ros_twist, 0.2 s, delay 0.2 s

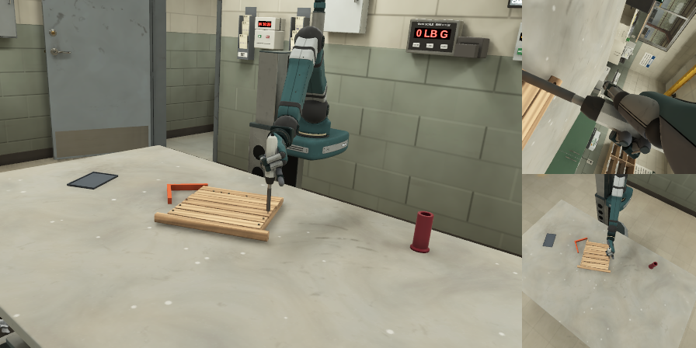R 281 -665 160, -28 -90 -35, 94 -33 10, 0, tips 65 96 79, 21 32 68, 4 34 59. Base. Camera 977 -1580 501, -57 77 -29, 79 60 6

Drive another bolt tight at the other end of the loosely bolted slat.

twist: {linear: {x: 0.000, y: -0.001, z: 0.010}, angular: {x: 0.00, y: 0.00, z: 0.00}}
gripper: {position: 0.000}
thumb: {thumb_x: 0.000, thumb_y: 0.000, thumb_z: 0.000}
index: {index_x: 0.000, index_y: 0.000, index_z: 0.000}
middle: {middle_x: 0.000, middle_y: 0.000, middle_z: 0.000}
cmd_vel: {linear: {x: 0.000, y: 0.000}, angular: {z: 0.00}}
